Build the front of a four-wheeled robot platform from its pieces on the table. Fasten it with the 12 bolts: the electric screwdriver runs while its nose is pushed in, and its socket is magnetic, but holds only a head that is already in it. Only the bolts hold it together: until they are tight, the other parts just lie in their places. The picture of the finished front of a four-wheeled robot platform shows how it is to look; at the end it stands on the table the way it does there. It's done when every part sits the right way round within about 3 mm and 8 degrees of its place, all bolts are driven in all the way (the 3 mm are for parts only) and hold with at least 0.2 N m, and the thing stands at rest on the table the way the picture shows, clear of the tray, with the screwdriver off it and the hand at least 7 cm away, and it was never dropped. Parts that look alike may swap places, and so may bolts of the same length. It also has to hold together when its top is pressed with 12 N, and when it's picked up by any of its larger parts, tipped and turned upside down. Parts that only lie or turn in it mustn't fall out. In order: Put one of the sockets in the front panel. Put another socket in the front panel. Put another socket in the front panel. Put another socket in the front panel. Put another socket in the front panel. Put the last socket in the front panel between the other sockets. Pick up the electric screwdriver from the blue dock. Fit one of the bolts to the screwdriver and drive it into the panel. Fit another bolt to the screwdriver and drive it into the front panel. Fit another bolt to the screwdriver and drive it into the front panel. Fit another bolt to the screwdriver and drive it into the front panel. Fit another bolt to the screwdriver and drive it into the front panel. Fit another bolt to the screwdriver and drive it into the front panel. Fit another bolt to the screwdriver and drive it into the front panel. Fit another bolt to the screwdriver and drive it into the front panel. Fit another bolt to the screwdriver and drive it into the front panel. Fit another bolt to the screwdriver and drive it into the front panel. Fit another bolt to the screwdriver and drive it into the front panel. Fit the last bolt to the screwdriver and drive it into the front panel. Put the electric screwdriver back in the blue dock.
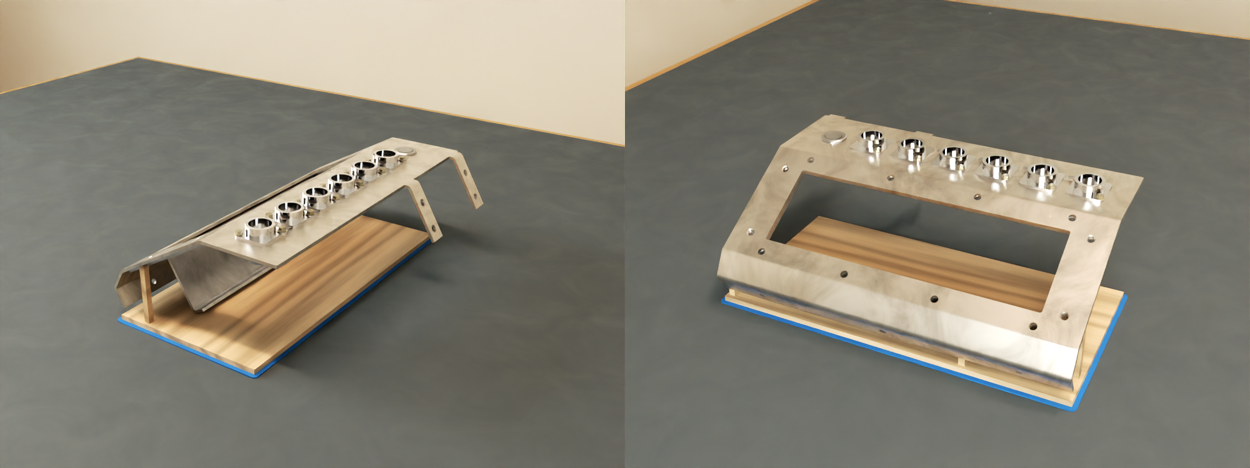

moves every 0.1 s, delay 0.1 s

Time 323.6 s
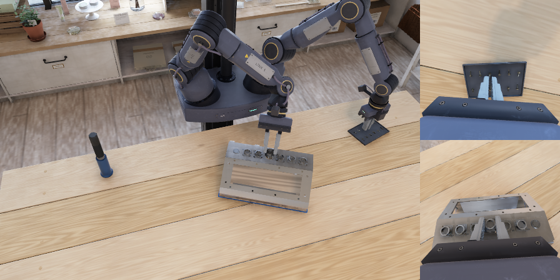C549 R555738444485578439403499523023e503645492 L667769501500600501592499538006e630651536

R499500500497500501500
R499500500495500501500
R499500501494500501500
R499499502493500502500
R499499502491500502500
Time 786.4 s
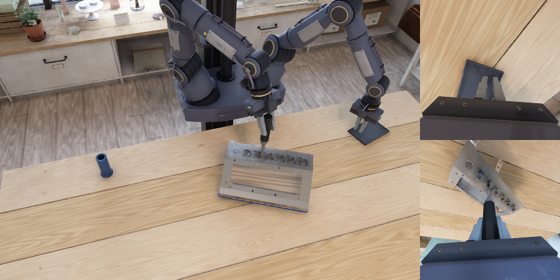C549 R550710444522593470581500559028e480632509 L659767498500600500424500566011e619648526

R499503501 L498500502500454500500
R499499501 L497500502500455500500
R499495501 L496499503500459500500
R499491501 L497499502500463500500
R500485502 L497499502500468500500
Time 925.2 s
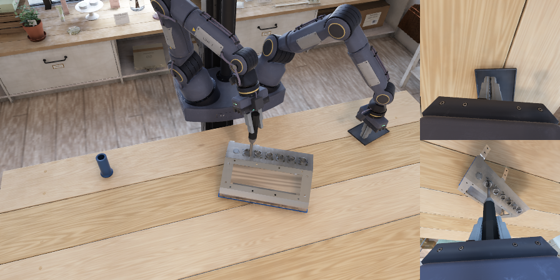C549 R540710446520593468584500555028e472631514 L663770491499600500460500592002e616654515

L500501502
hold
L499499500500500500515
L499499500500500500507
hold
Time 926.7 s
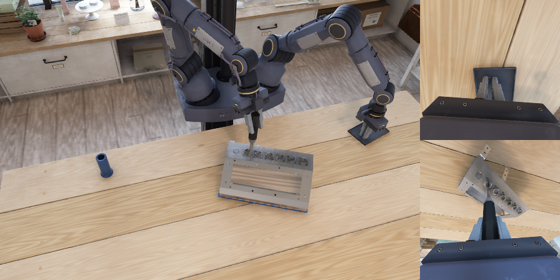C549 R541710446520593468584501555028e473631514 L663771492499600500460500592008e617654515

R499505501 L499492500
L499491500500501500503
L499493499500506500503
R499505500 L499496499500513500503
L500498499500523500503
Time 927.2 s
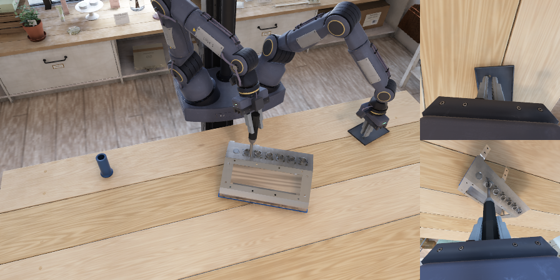C549 R541710446520593468584501555028e473631514 L663768491499600500466500594008e616653516

L500499498500532500503
L500499497500540500497
L500498497499545500500
R499502501 L499499498499546500500
R499498501 L499499498500545500500
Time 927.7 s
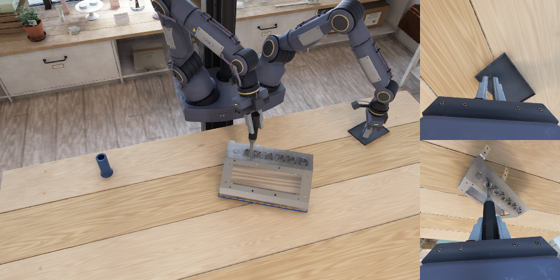C549 R541710446520593469584501555028e473631513 L663767490499600500534500594007e620652521

R499493501 L499499498500540500500
R499489501 L499500498500535500500
R500482502 L500500499500529500500
R503479504 L500500499500524500500
R505481505 L499501499499518500500
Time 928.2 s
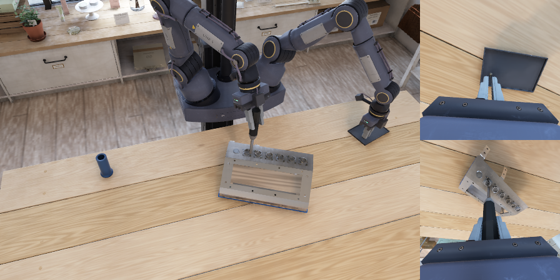C549 R541704447520593469584500555028e472631515 L663768489500600501585500553007e624652525

R505484506 L498502500499511500500
R504489505 L499501501500505500500
R503493504 L499500500
R502496502
hold
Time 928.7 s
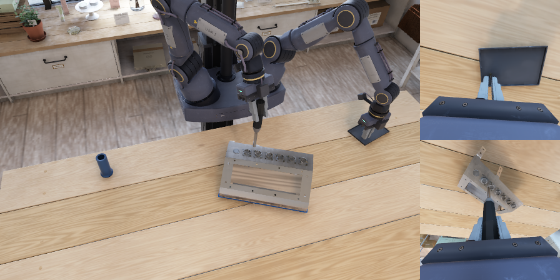C549 R544698449520593469584500555028e472631516 L663768489500600501592500539007e626653526

hold
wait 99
L499500501
L499503500
L500504500
L500504500
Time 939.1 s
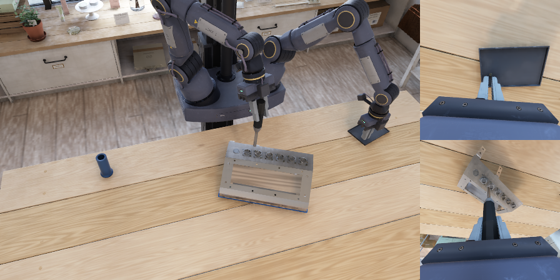C549 R544698449520593469584501555028e472631516 L663770488500600501592500540007e626653526

L500503500500499500500
L499503501
L499502501
L499502501
hold
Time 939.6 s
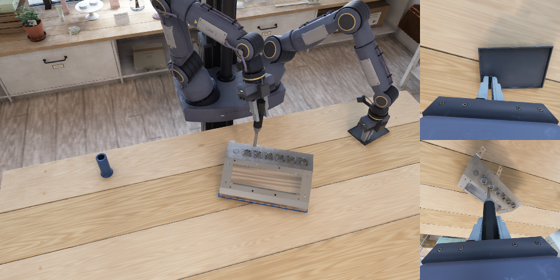C549 R544698449520593469584501555028e472631516 L663772488499600501592500540007e627655525

L500501501
hold
hold
L499500501500500500493
hold
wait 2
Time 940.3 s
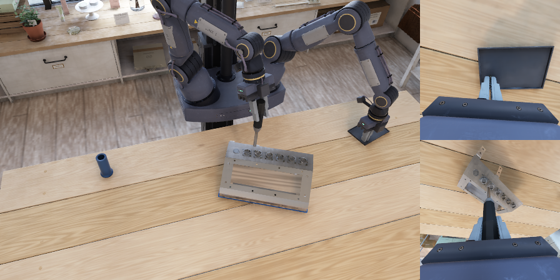C549 R544698449520593469584500555028e472631516 L664772488499600501592500540002e627655524

hold
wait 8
L498498500
L499495500
L499491501
L499489501
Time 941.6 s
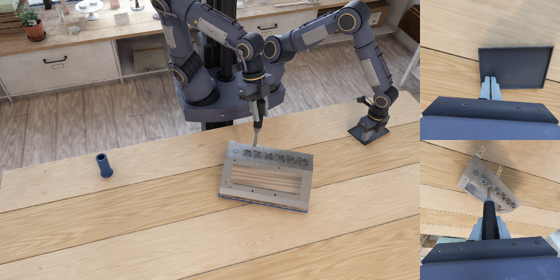C549 R544699449520593469584501555028e472631516 L663771488499600501592500540002e627655525

L499487501
L499488501
L500490500
L500493500
hold
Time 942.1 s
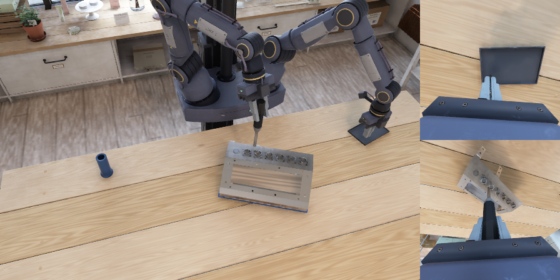C549 R544698449520593469584501555028e472631516 L663766488499600501591500540002e625652527

hold
hold
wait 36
R499498501 L499495501
R499496502 L498487501
R501494503500499500500 L491480500499498501500
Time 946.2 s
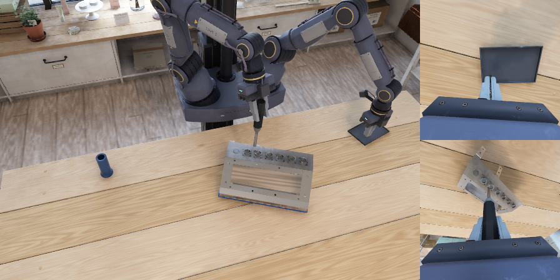C549 R544698449520593469584501555028e472631516 L664764488499600501592500540002e625651528

R504493506500497500500 L479475496497493505500
R508494508500493500500 L465475492495487510500
R511493509500490500500 L453477489494482515500
R513493510500488500500 L447481488494478519500
R515493512500485500500 L443484488495475522500
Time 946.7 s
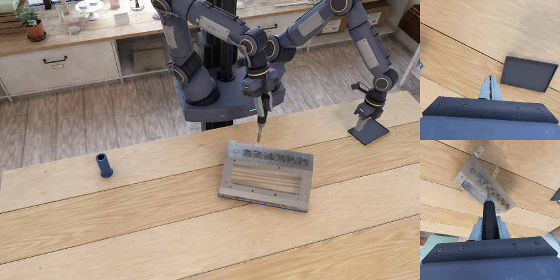C549 R548695452523593471577501564028e472631515 L647752485483598492579518559002e620644535

R515493513500484500500 L442486487497473526500
R514493512500486499500 L442486486498472529500
R513493512500488499500 L441486486500471532500
R511494510500489499500 L442486487502473534500
R509495508500491500500 L444486489505476534500
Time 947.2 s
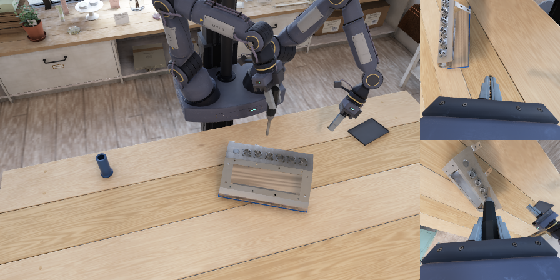C549 R557692458530593478558500582028e474631514 L616745478447580471523546586002e619642541

R508496507500494500500 L443487488507478536500
R506496507500496499500 L444487489508481535500e507509487
R504496505500497499500 L444488489508484533500
R502497504500498500500 L445488487509487532500
L449489486509491529500
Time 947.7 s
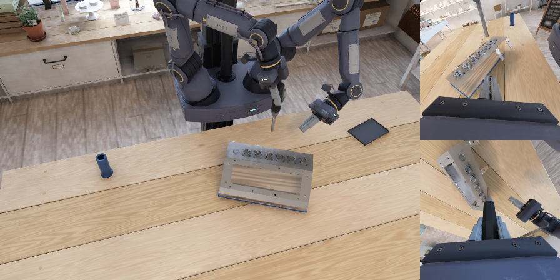C549 R560691460533593482549500587028e475631513 L586739472420542456466528590002e622645536

L452490487508493525500
L457491488506495519500
L463493489504497514500
L470495489502499508500
L477497491
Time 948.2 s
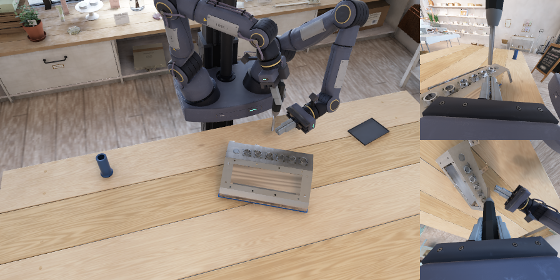C549 R561691461532593482549500587028e475631513 L563734466414517452452500588002e625653525

L483498493
L489499495
L495500498500500500500
hold
L500499501
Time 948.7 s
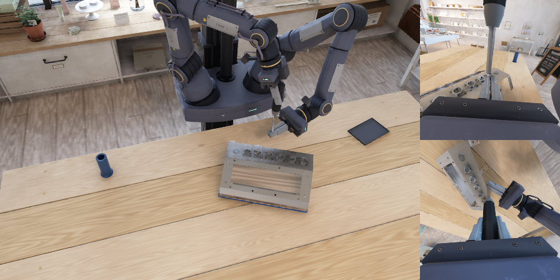C549 R561691461532593482549500587028e475631513 L557734463414516452452500588002e623654521

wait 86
R498499501
R496501502
R495502503
R495502502
R496502501
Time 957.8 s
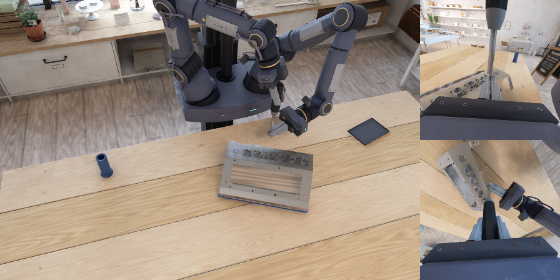C549 R560692461533593482549500587028e474631513 L557734463414516452452500588002e623654521

R498502501
R499501501
R499501501
hold
R498500502
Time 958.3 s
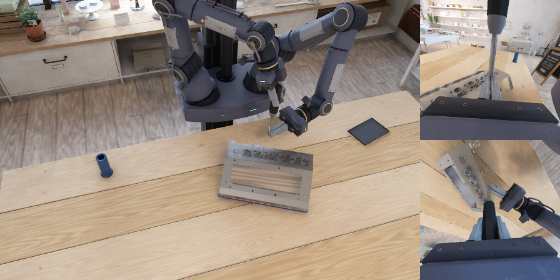C549 R559693461533593482549500587028e474631513 L557734463414516452452500588002e623654521

hold
hold
hold
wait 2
R500500501
hold
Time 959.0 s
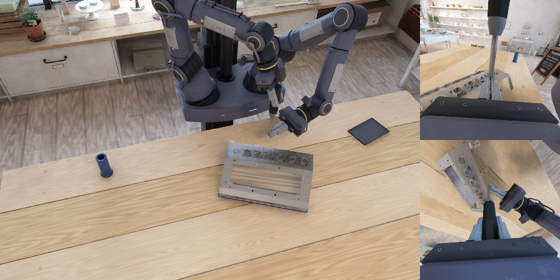C549 R559694461533593482549500587028e474631514 L557734463414516452452500588002e623654521

hold
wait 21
L500499501500500500514
L499499501500500500507
hold
hold
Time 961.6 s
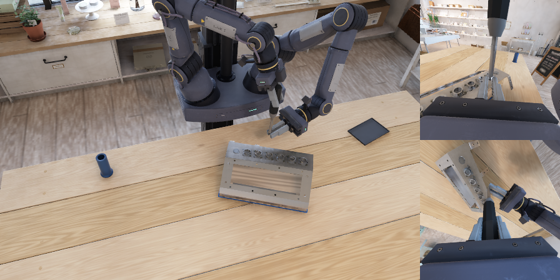C549 R559694461533593482549500587028e474631514 L557734463414516452452499588011e623654521

hold
hold
hold
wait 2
R499498501 L504500503
L512500507
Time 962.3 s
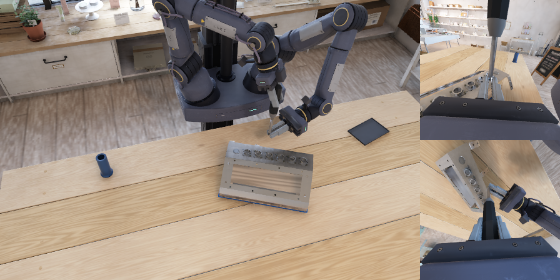C549 R559694461532593482549500587028e474631513 L557734463413516452452499588007e623654521

R496497499500501500500 L521499512
R490498497500504500500 L530497516
R480501494500510500500 L536494517
R469504490500518500500 L542491518
R462507487500523501500 L541489518
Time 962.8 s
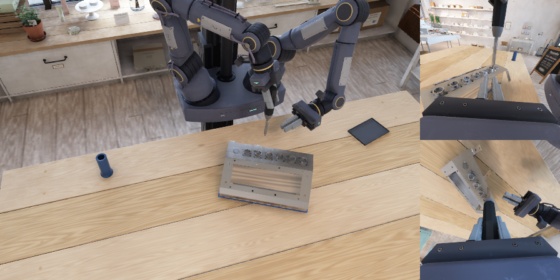C549 R553695459530593479558500581028e472631515 L572732469414516452451500587007e626652528

R460509487500525500500 L538488516
R467512490499521500500 L531489513
R474515493499514500500 L527491511
R485515496500507500500 L520493508
R493513499500503500500 L514495505
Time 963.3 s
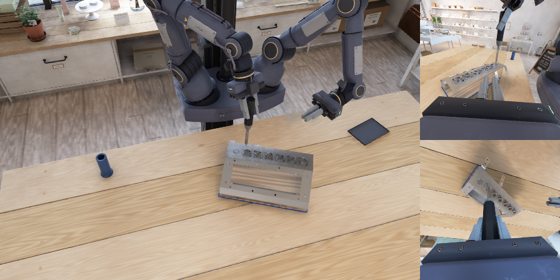C549 R536702454521593469583500556028e465630520 L591727476414516452452499587007e628648538

R498509501 L508497503
hold
L500499501
hold
hold
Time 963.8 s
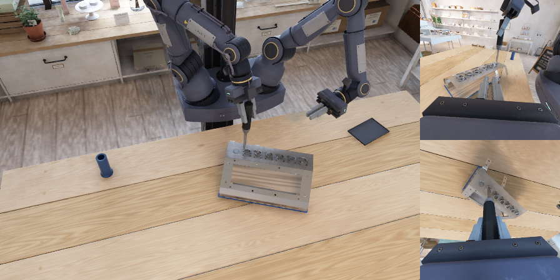C549 R535705454520593468584500555028e465631520 L594726477414516452452499588007e628648539

hold
hold
hold
hold
hold
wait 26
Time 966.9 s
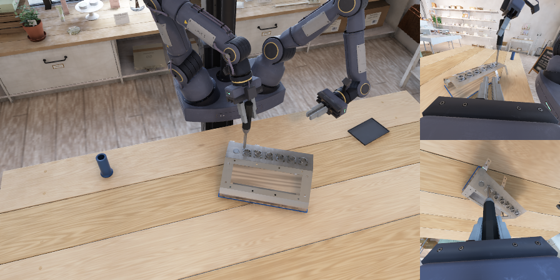C549 R535705454520593468584500555028e465631520 L594726477414516452452499588007e628648539

R499499501
R499500502
R499501502
R500502502
R500502502
R499502501
R499502501
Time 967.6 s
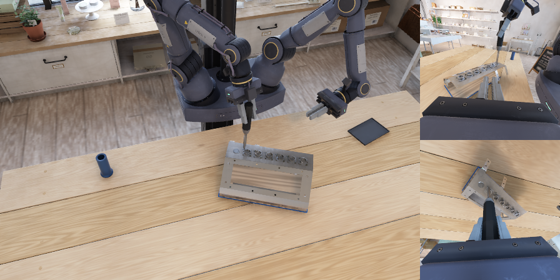C549 R536706454520593468584500555028e465631520 L594726477414516452452499588007e628648539

R499499501
hold
hold
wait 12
R500498500
hold
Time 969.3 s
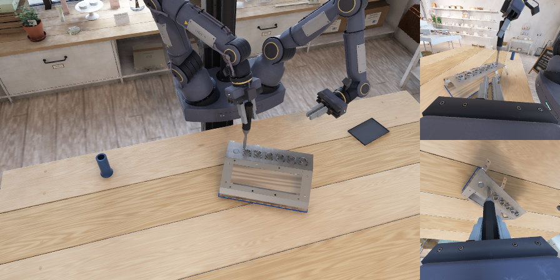C549 R536706454520593468584500555028e465631520 L594726477414516452452499588007e628648539

hold
R499499501
R499501501
R499502501
R499502501
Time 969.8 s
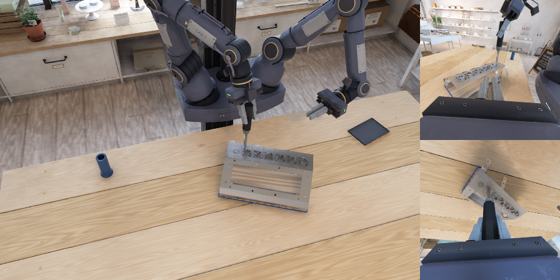C549 R536707454520593468584500555028e465631520 L594726477414516452452499588007e628648539

R499501501
R499501501
hold
R499499501
hold
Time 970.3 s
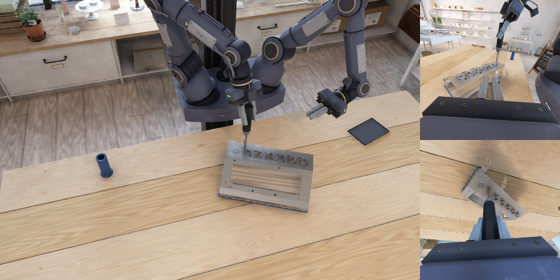C549 R536708454520593468584500555028e466631520 L594726477414516452452499588007e628648539

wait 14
R499502500
R499504500
R499505500
R499505501
R499505501
R499505501
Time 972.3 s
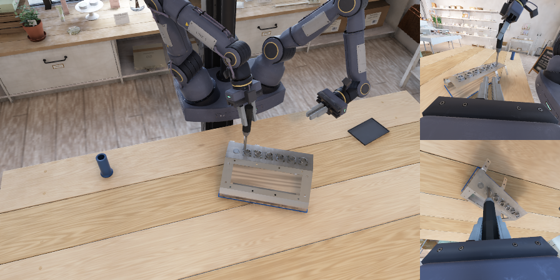C549 R536709454520593468584500555028e466631519 L594726477414516452452499588007e628648539

hold
hold
R499505500
hold
hold
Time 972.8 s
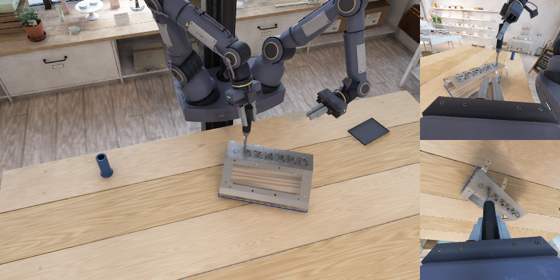C549 R536709454520593468584500555028e466631519 L594726477414516452452499588007e628648539

hold
hold
hold
hold
R499504501
